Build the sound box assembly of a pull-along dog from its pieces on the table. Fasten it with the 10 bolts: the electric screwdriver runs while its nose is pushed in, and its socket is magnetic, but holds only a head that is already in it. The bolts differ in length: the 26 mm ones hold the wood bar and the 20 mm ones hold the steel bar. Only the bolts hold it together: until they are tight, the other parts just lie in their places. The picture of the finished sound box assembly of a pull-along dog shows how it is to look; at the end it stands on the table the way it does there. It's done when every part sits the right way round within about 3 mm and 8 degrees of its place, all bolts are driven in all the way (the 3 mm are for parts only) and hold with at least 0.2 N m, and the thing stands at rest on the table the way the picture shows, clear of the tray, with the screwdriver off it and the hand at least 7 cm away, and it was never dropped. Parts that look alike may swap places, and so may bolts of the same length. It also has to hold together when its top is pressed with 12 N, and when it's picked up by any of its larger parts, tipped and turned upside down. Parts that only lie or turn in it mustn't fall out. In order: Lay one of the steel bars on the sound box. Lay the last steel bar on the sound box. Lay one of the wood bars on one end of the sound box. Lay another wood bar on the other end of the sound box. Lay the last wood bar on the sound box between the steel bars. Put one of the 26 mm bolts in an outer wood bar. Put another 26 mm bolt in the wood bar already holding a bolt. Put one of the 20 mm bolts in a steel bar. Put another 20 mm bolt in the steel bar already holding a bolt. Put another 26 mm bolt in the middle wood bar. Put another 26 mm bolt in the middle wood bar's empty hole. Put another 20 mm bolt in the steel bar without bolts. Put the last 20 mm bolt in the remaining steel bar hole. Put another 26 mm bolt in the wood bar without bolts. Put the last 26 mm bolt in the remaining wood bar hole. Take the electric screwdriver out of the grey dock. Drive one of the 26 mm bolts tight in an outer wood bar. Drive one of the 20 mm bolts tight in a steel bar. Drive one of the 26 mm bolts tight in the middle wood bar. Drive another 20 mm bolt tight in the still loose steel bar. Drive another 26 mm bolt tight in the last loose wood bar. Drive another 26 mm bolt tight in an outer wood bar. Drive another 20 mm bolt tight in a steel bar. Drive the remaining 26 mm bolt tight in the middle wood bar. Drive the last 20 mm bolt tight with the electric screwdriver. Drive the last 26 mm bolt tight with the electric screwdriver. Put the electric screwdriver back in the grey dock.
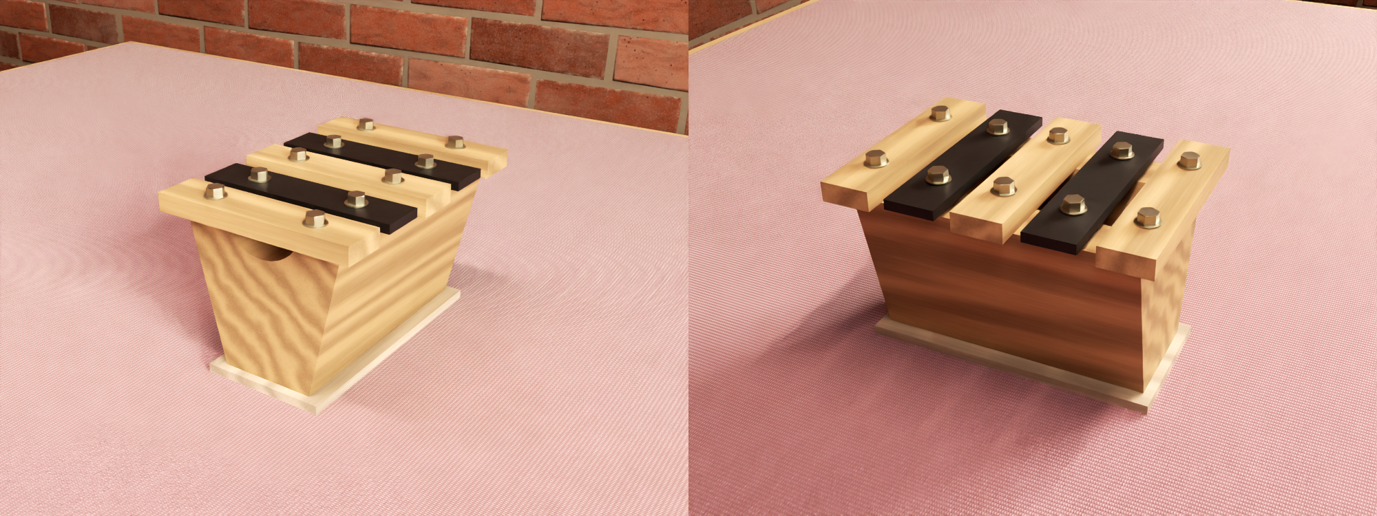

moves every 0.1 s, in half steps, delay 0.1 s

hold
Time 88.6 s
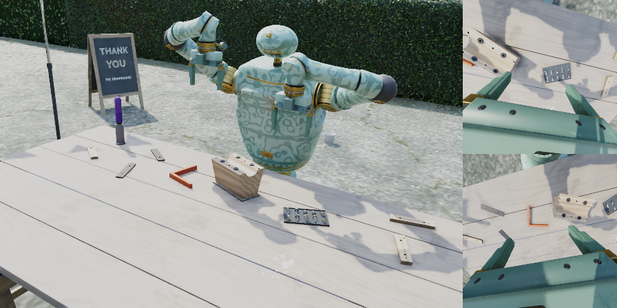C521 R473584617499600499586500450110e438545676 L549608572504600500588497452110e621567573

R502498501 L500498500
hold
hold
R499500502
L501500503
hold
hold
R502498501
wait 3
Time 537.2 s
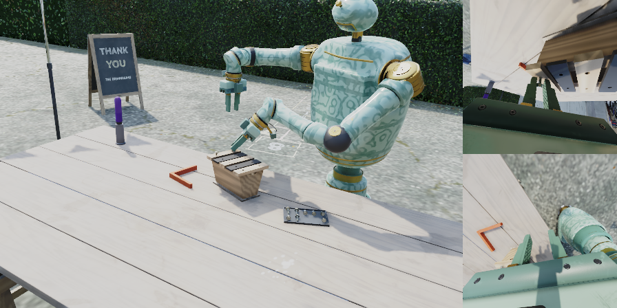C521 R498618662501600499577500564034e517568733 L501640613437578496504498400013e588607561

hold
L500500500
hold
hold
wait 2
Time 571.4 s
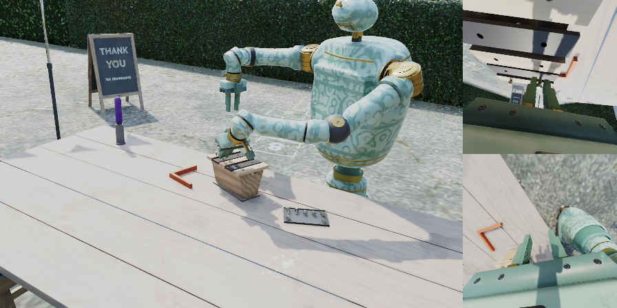C521 R498618662501600499577500564034e517568733 L494640593465578552415498447013e584597555

L502504501
L502504501
L502504501
hold
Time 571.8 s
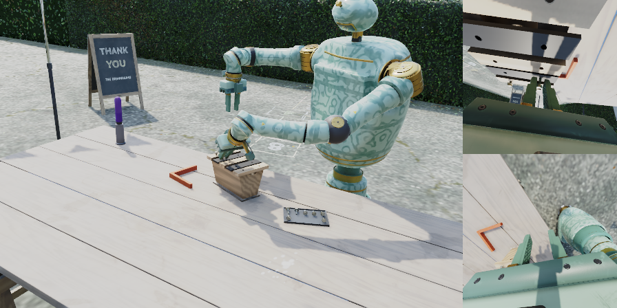C521 R498618662501600499577500564034e517568733 L494641593465578552415498447013e584597555

hold
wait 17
L500500500500500500514
L500500500500500500506
hold
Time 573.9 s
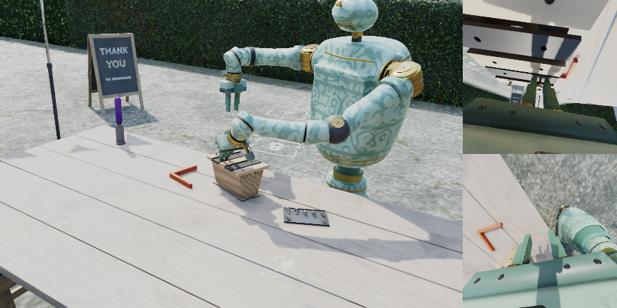C521 R498618662501600499577500564034e517568733 L494641593465578552415498447025e584597555

hold
L502498501
hold
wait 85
L501496498500500500504
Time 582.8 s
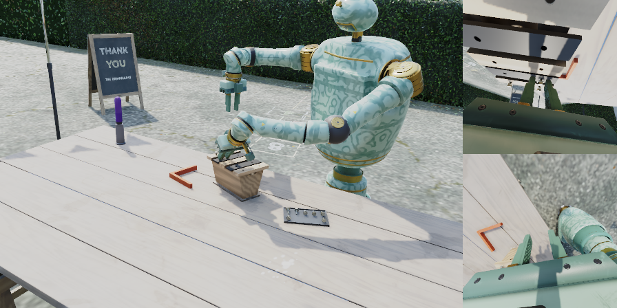C521 R498618662501600499577500564034e517568733 L494641593465578552416498447019e584597555

L503490499
L506484497499500502497
L511478493496502500500
L521476484491504499500
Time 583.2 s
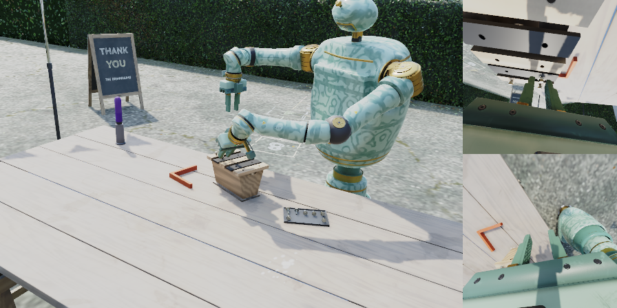C521 R498618662501600499577500564034e517568733 L495638593465579551415497447020e585597553

L533476475484504500500
L549482468477506500500
L564490461468510500500
L576496454460514497500
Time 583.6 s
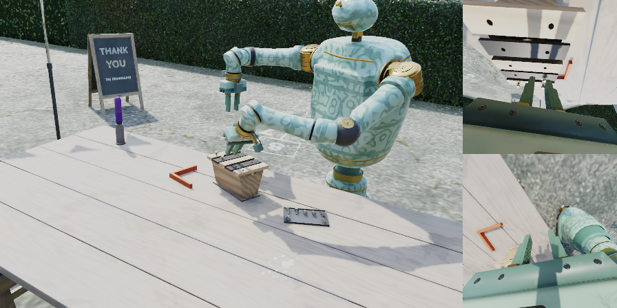C521 R498618662501600499577500564034e517568733 L505635586467586538413488452020e591595543

L581498448458514496500
L585500446456516495500
L587502447455516494500
L588502449454516492500
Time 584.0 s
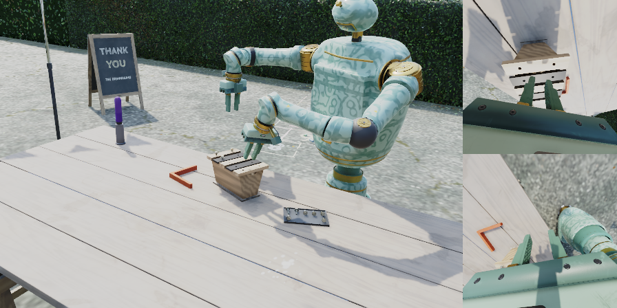C521 R498618662501600499577500564034e517568733 L522635575471595513409477467020e600591532

L588502449455516490500
L585508450456516488500
L582520451456516488500
L577534452455516485500
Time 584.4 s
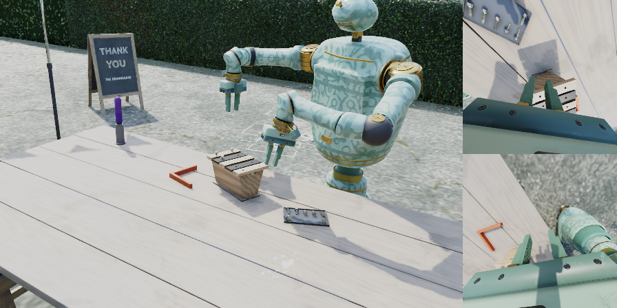C521 R498618662501600499577500564034e517568733 L540637564477596485404475485020e606586525

L568546454456516484500
L558556460456514484500
L553566464455514483500
L546572469459514483500
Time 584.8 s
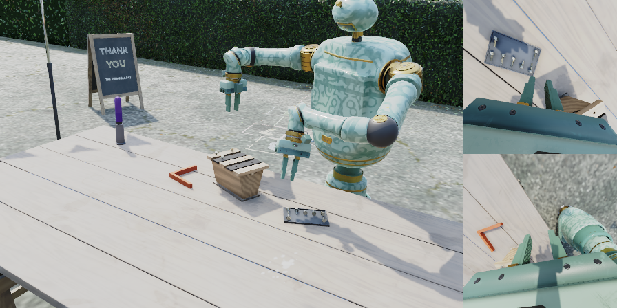C521 R498618662501600499577500564034e517568733 L553649555485589457401484503020e608588525

L538570474465512484500e494542522
L532564481472508488500
L523552488479506492500
L516536493487504495500
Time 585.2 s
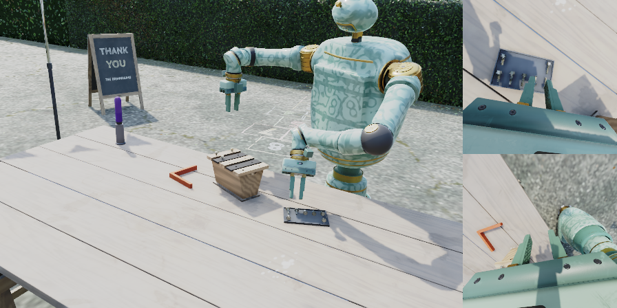C521 R498618662501600499577500564034e517569733 L560662550489579440401495511020e607596529

L509522496493502496500
L503512499
hold
hold
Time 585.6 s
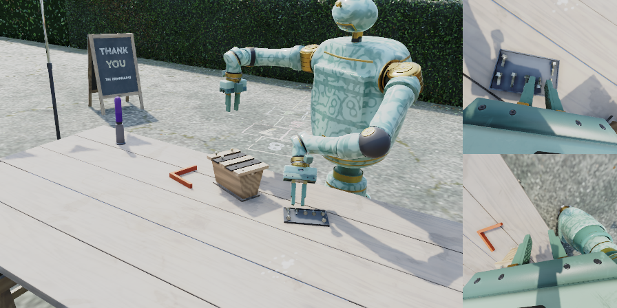C521 R498618662501600499577500564034e517569733 L561665550490578438401497512020e607598530

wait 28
L500500500
L500504500
L500508500
L500508500
L502510501
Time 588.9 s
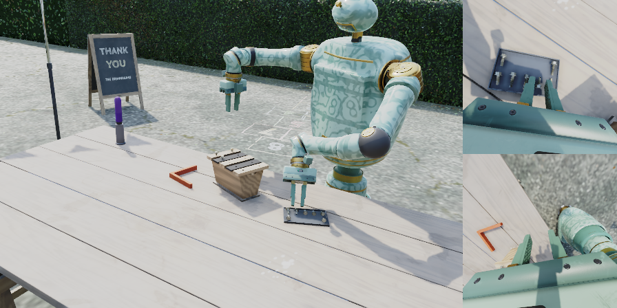C521 R498618662501600499577500564034e517569733 L561667550490578438401497512020e607599531

L502512501
L500512500
L500510500
L500510500
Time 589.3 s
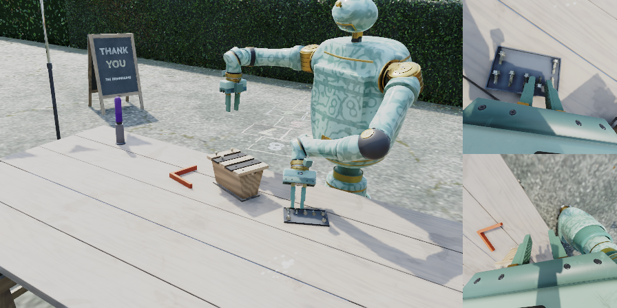C521 R498618662501600499577500564034e517569733 L560669550490578438401497512020e607600532

L500508500
L500504500
hold
hold
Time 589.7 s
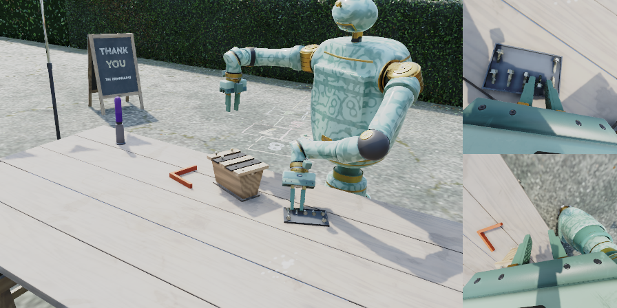C521 R498618662501600499577500564034e517569733 L560671550490578438401497512020e607600532

L501500498500500500479
hold
hold
L502498501
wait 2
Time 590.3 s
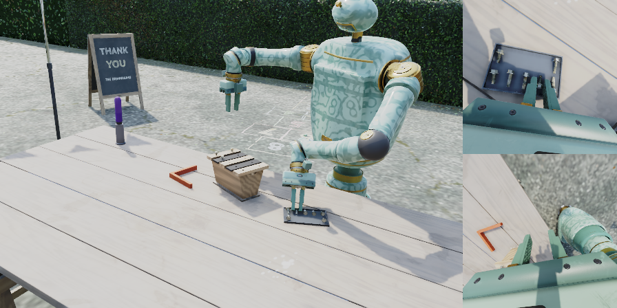C521 R498618662501600499577500564034e517569733 L560671550490578438401497512013e607600532

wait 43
L500496500
L499490502
L498478503501498503500
L497466505503496506500
L492452509508490514500
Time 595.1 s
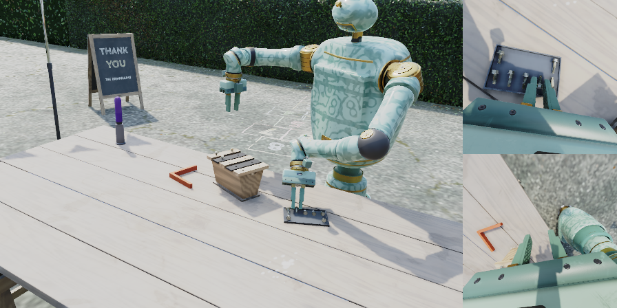C521 R498618662501600499577500564034e517569733 L560667550489578438401495512013e607599531

L487438518511484520500
L480430526518476529500
L472424528523470536500
L467422532525466540500
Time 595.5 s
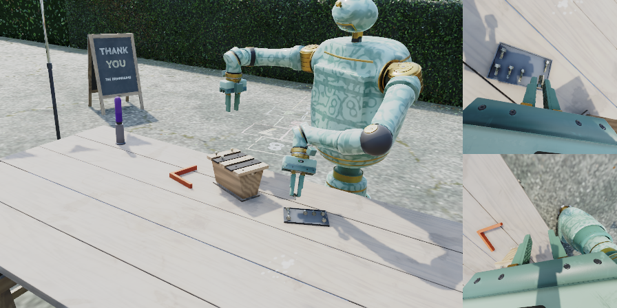C521 R498618662501600499577500564034e517569733 L556654554483582445403477497013e607593527

L465420535527464541500
L462426538530462541500
L460434541532462537500
L456450548533464535500
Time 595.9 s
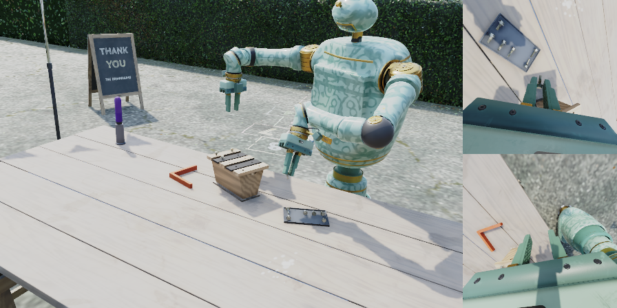C521 R498618662501600499577500564034e517569733 L548639562471585456418454465013e605587526

L454466552533466535500
L448480557535464535500
L441492561536466533500
L437498565538466529500
